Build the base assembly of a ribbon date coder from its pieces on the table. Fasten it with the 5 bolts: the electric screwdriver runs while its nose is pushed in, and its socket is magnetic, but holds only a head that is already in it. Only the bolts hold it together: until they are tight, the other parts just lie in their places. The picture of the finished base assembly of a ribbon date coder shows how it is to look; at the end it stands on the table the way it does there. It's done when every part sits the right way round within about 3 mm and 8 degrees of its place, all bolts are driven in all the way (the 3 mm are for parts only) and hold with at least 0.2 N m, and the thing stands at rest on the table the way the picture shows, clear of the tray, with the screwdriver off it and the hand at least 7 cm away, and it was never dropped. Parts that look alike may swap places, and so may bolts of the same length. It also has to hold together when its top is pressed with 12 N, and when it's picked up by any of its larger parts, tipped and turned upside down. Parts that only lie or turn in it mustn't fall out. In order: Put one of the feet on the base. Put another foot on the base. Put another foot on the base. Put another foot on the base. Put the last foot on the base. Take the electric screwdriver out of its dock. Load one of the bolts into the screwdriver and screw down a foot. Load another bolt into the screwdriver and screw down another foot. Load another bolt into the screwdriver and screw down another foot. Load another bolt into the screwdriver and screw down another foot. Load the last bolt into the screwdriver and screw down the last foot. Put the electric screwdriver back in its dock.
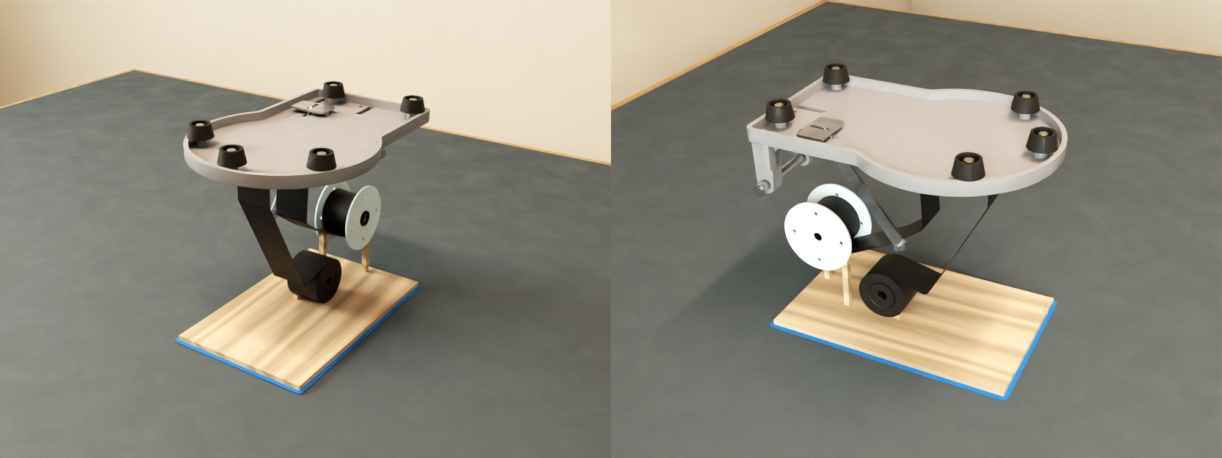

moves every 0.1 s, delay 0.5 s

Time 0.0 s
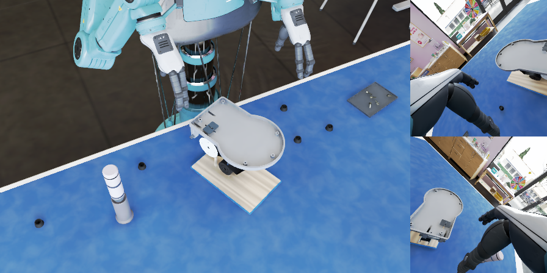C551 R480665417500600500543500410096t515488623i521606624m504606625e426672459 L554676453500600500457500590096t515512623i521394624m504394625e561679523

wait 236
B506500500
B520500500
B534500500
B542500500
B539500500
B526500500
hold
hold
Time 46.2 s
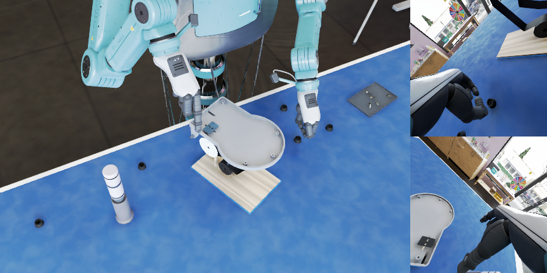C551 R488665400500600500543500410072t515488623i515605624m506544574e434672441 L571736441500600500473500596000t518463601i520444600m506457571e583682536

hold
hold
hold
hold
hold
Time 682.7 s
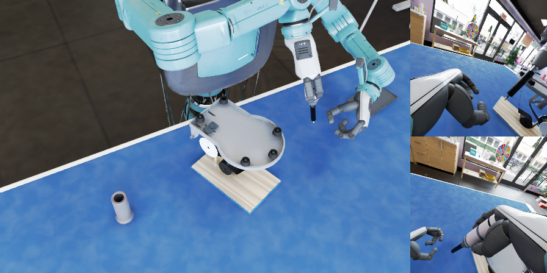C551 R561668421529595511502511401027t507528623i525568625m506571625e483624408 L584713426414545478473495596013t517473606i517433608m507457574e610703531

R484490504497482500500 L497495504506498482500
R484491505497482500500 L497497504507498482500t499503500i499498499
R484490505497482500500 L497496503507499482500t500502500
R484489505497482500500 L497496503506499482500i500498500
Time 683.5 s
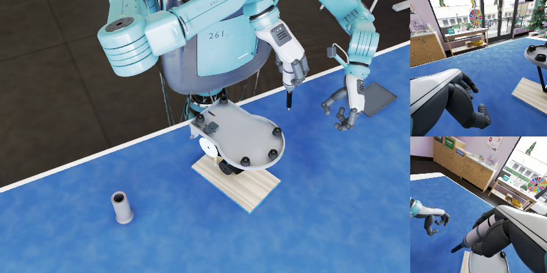C551 R548660425522596515550502413027t507528623i525568625m506571625e462623402 L584710430448584485464495593019t516477606i517430608m507457574e619694527

R483491505497481500500 L497501503505499485500
R483491505497481500500 L498502503505499487500
R484492505497482500500 L498503502504499491500
R484492505497482500500 L499503501502499494500
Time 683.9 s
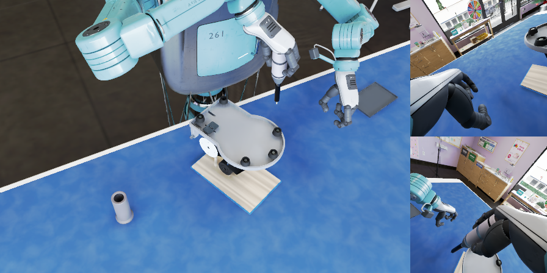C551 R540656428517597516573498432027t507528623i525568625m506571625e452624401 L584709432475597493460497592021t517478606i517428608m507457574e620693517

R484492505497482500500
R484492505497482500500e484503503
R484493505497482501500 Le502500498
R484493505497482500500t505516496e488504502
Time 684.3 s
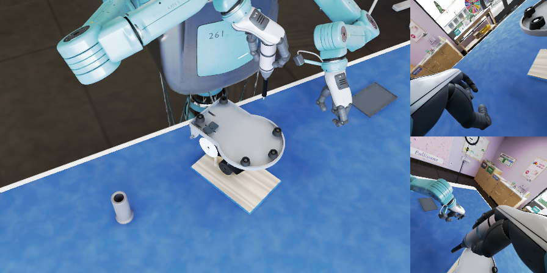C551 R533653431513598515589495455027t507528623i525568625m506571625e443627402 L584710433496600499457499590021t517478606i517428608m507457574e618692508

R484494505497482500500
R484492505497482500500
R483494507497482501500
R483495505497482500500t503517495
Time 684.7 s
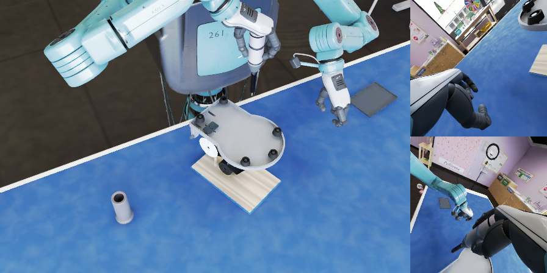C551 R526650433509599513598494480027t507528623i525568625m506571625e436630403 L584710433500600500457500590021t517478606i517428608m507457574e617692507

R484496505497482500500
R485496506497483500500
R486497505497484501500
R488499504498487501500
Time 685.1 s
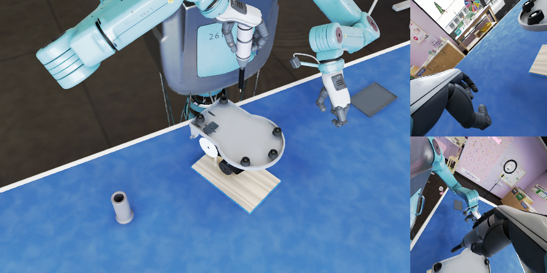C551 R519647435506599511600493507027t508528624i525568625m506571625e431632403 L584710433500600500457500590021t517478606i517428608m507457574e617692506

R492501502499491500500
R495502501499495500500
hold
hold
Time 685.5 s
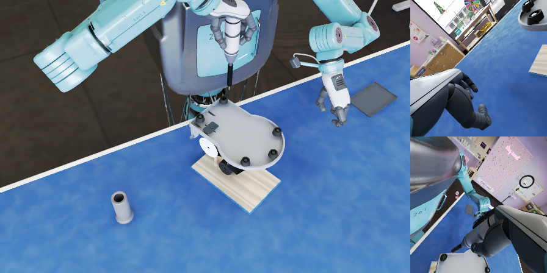C551 R512646438504600507595494532027t507528623i525568625m506571625e429634404 L584711433500600500457500590021t517478606i517428608m507457574e617692506

Rt503516496
hold
hold
hold
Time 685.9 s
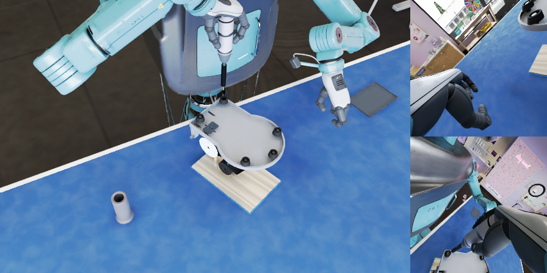C551 R509647438503600505590495543027t507528623i525568625m506571625e428636404 L584711433500600500457500590021t517478606i517428608m507457574e617692506

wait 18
R500501501
R501507501
R502513501
R502515501
R501514501
R501509500
R500505500e496500501
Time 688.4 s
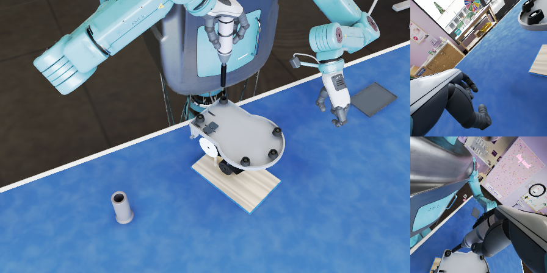C551 R509647438502600505590496543027t507528623i525568625m506571625e428636404 L584711433500600500457500590021t517478606i517428608m507457574e617692506

R500504500
R499503501
hold
R500499500
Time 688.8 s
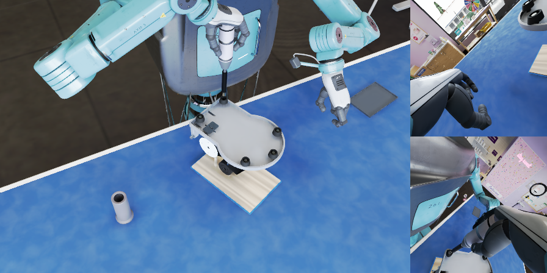C551 R510653439502600505590496543027t507528623i525568625m506571625e427639404 L584711433500600500457500590021t517478606i517428608m507457574e617692506

hold
hold
hold
hold
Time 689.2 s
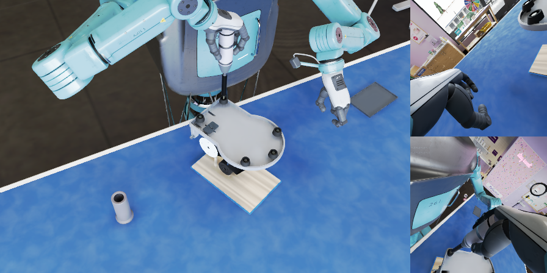C551 R510656439502600505590496543027t507528623i525568625m506571625e426640404 L584711433500600500457500590021t517478606i517428608m507457574e617693506

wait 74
R500501500
R500502500
R500503500
R499503500
R499504500
R500503500
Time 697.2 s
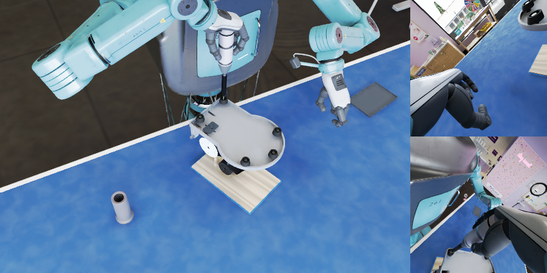C551 R510656439502600505590496543027t507528623i525568625m506571625e426640404 L584711433500600500457500590021t517478606i517428608m507457574e617693506

R500502500
R500502501
R500499500
hold
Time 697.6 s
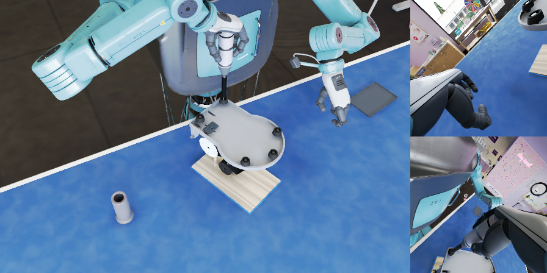C551 R510657439502600505590496543027t507528623i525568625m506571625e426641404 L584711433500600500457500590021t517478606i517428608m507457574e617693506

hold
hold
hold
hold
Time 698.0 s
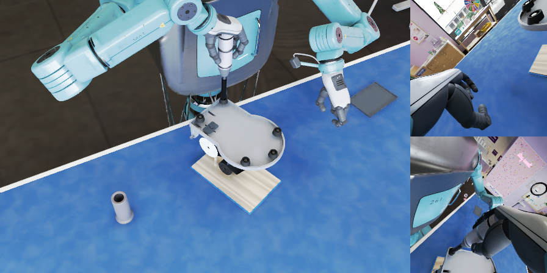C551 R510659439503600505590495543027t507528623i525568625m506571625e425641405 L584711433500600500457500590021t517478606i517428608m507457574e617693506

hold
hold
hold
R499498501
hold
hold
R500498500
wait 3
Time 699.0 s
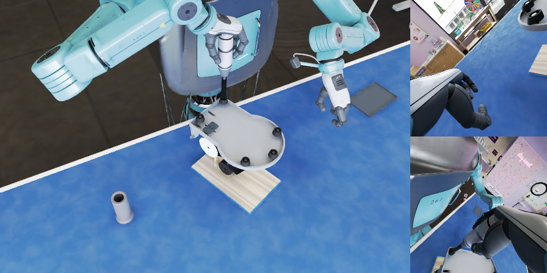C551 R509658439502600505590496543027t507528623i525568625m506571625e425641405 L584711433500600500457500590021t517478606i517428608m507457574e617693506

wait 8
R500500500
R500502500
R500503500
hold
R500499500
hold
R500499500
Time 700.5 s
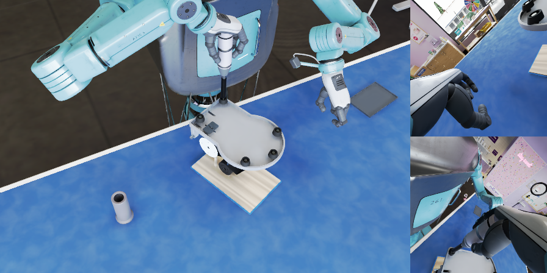C551 R509658439502600505590496543027t507528623i525568625m506571625e425641405 L584711433500600500457500590021t517478606i517428608m507457574e617693506

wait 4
R500501500
R500504500
R500506500
R500508500
R500507500
Rt504517496
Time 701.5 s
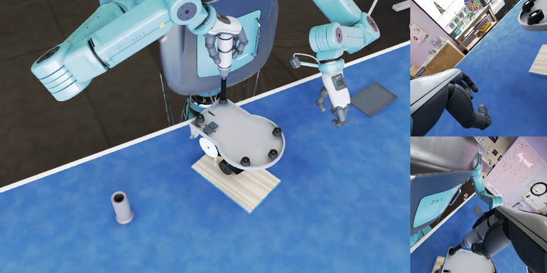C551 R509659439502600505590496543027t507528623i525568625m506571625e425641405 L584711433500600500457500590021t517478606i517428608m507457574e617693506

R500505500i498494499
hold
R499505500t505517496
hold
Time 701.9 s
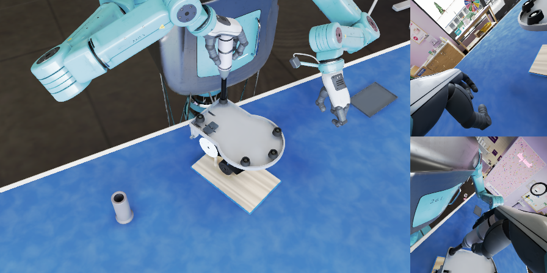C551 R510660439503600505590495543027t506528623i525568625m507571625e425642405 L584710433500600500457500590021t517478606i517428608m507457574e617693506

R499505500
hold
R500506500
hold
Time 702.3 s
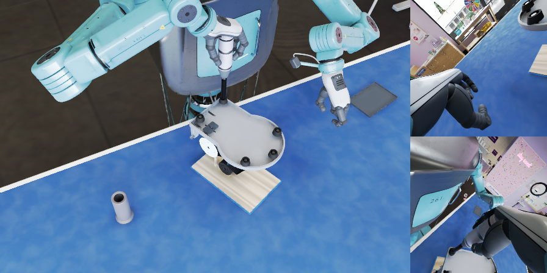C551 R510660439503600505590495543027t506528623i525568625m507570625e425642405 L584711433500600500457500590021t517478606i517428608m507457574e617693506

hold
hold
hold
hold
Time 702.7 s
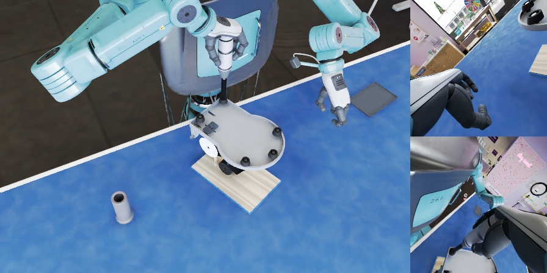C551 R510660439503600505590495543027t506528623i525568625m507571625e425642405 L584711433500600500457500590021t517478606i517428608m507457574e617693506

hold
R499505500t506521494i498491498m500490497
R499507500m500489497
R499509500t506522494
